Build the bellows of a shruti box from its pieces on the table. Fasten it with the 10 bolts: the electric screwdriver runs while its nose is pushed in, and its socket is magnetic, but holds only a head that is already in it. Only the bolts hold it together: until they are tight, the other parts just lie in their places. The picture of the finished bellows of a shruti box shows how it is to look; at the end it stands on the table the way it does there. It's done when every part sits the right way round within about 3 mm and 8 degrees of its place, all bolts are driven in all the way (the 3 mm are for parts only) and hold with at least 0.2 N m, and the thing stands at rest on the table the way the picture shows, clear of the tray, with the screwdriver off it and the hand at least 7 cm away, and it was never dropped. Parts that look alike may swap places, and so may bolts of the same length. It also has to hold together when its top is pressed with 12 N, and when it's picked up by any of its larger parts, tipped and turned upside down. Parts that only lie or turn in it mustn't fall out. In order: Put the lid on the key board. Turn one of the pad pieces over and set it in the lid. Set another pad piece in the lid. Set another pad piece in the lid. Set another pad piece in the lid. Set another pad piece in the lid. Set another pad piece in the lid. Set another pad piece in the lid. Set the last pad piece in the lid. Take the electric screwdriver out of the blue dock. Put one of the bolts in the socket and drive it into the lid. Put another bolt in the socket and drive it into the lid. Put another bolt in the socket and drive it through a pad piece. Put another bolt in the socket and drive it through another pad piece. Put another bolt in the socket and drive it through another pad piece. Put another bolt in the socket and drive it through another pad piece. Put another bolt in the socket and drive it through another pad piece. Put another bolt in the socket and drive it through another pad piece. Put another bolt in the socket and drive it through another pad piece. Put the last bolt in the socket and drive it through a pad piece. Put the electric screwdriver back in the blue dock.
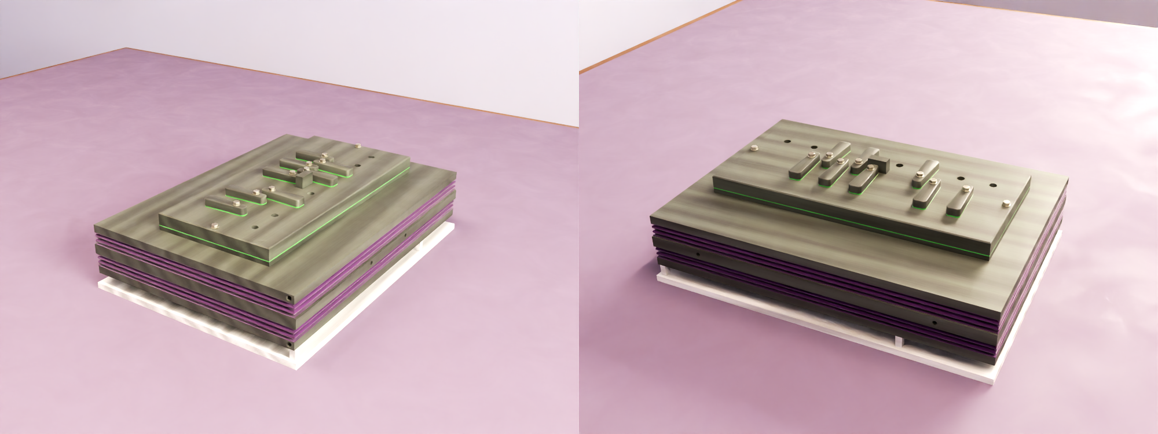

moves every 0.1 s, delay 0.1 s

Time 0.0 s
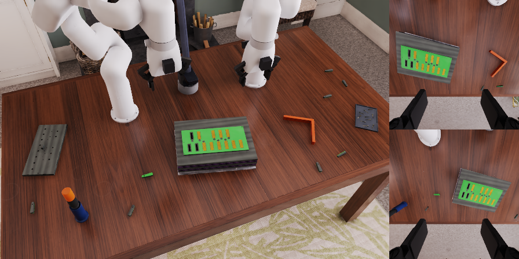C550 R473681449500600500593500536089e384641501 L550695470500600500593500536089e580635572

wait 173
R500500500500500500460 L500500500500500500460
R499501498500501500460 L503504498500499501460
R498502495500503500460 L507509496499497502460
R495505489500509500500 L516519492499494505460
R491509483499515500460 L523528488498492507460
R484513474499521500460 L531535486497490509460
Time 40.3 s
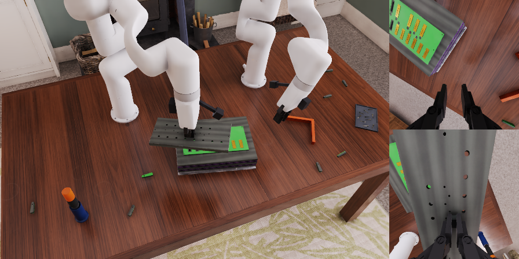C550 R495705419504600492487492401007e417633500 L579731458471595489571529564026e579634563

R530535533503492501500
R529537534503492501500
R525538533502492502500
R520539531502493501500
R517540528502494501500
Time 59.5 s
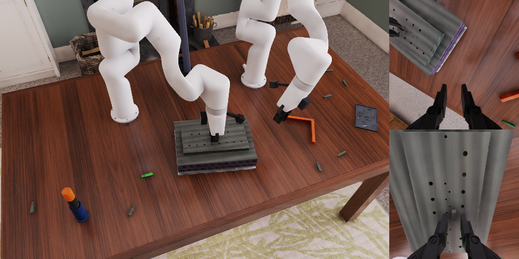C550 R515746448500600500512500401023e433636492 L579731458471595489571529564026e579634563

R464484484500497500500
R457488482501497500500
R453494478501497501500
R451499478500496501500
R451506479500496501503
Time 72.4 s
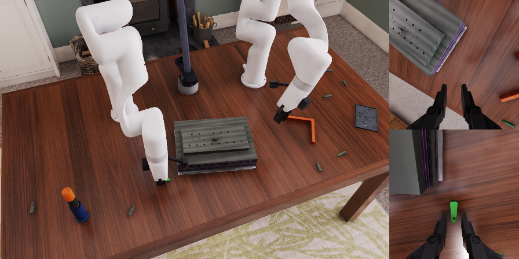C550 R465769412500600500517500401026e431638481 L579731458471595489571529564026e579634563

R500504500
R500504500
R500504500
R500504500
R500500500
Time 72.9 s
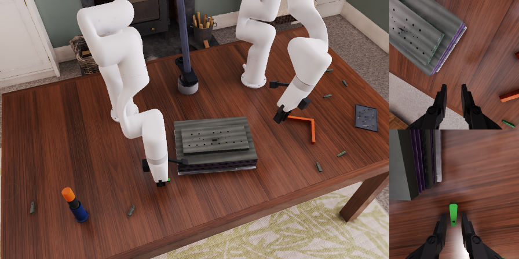C550 R465771412500600500517500401027e432639479 L579731458471595489571529564026e579634563

hold
hold
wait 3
R500499500
R500499500500500500474
hold
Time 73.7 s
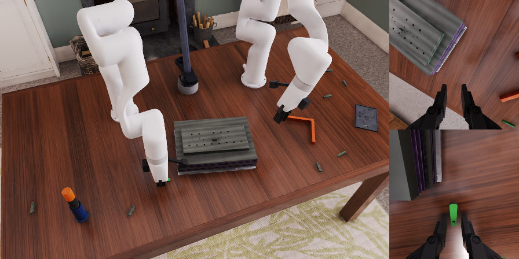C550 R465771412500600500517500401026e432639479 L579731458471595489571529564026e579634563

hold
hold
hold
hold
hold
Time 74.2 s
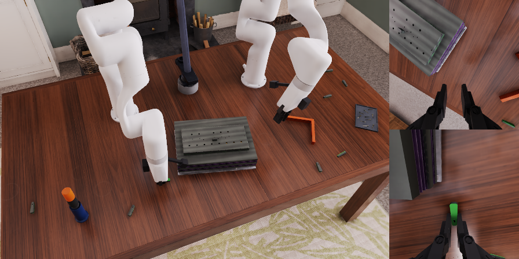C550 R465771412500600500517500401010e432639479 L579731458471595489571529564026e579634563

hold
hold
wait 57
R500499500 L498500500500499501500
R500497500 L496501499500498502500
R501492501500502499500 L489501498500495506500
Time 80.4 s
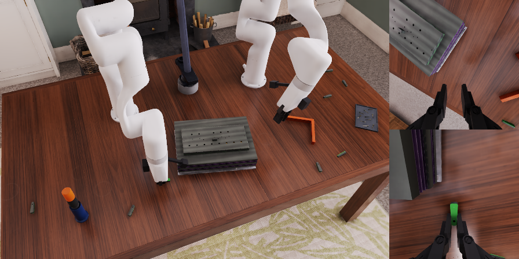C550 R465771412500600500517500401009e432639479 L578731458470595489570530565026e579634563

R501486502501505498500 L480501497500491510500
R502482502503510495500 L470501496500488515500
R502481503504516492500 L463501495501485519500
R504482504506521490500 L460500494502483522500
R506483506508524489500 L459499494503483524500
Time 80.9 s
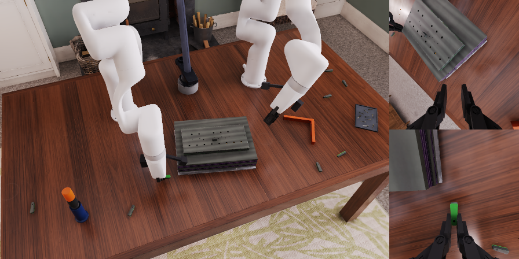C550 R465764413506600502503502400009e428636484 L567731456454587483551542575026e579634562

R506485506510525489500 L460499494504484524500
R506486506510525489500 L459499494505486524500
R506486506511525489500 L458499494506487525500
R507485507513524490500 L459499493507487525500
R507484507514524490500 L459498492508488526500
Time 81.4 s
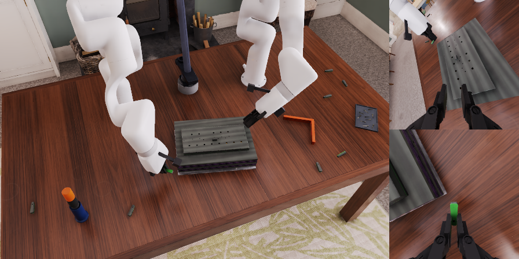C550 R468756416528595511462522410009e423635488 L545731453428564473509547588026e577634557

R507484507515523490500 L457499492508490526500
R506485508516522491500 L458499492509491526500
R507484506517522492500 L456498494510492527500
R507484506518521492500 L458497494510493527500
R507485507519520492500 L459497493510495526500
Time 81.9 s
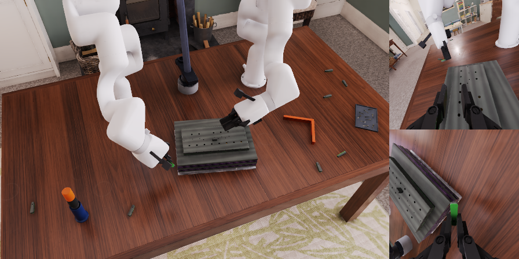C550 R472748420549585519436550442009e419634491 L523730449411532466475528593026e567636544

R506485507520520492500 L462498492509497523500
R507485507521519493500 L465499492508498521500e474515473
R508486508522518493500 L471500494506498515500
R507487509522517493500 L477498495503499509500
R506486509523517494500 L485497495501500505500
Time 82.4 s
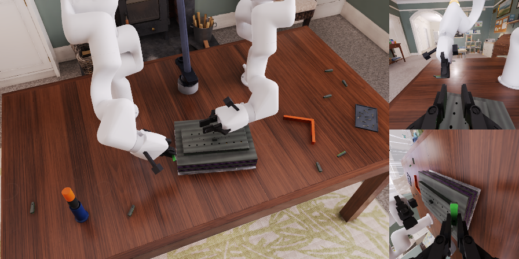C550 R476740424567569527431571489009e418634492 L505729445407503464464502593026e555642531

R507485509524516494500 L491500498
R508485509525513494500 L496500499
R507487509526513494500
R508486509526512494500
R508487509527511495500
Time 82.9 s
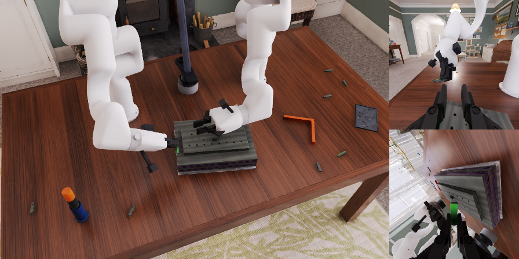C550 R479733429581549532441571539009e418634490 L500729444407500464464500593026e553643529

R509487508527510495500
R509486509528509495500
R508486509527507495500
R508486510527506496500
R508487510528505496500
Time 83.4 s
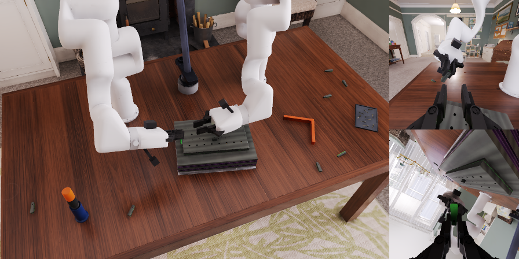C550 R484726433590526535456546577009e419635487 L500729444407500464464500593026e553643529

R509489510528504496500
R508492510526503496500
R507494508522502496500
R505496505516501497500
R503498503508500498500
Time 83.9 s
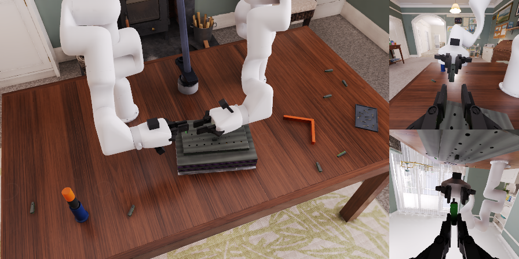C550 R488720438593506536463510592009e421636482 L500729444407500464464500593026e553643529

R501499501503500500500
hold
hold
hold
hold
hold
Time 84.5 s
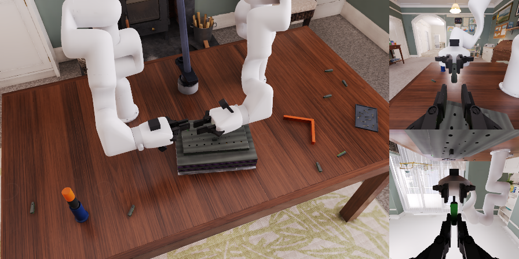C550 R489720439593500536464500593009e421636481 L500729444407500464464500593026e553643529

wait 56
L498500500
L492499498499500500500
L487499496
L486500496
L489501496
L492500497
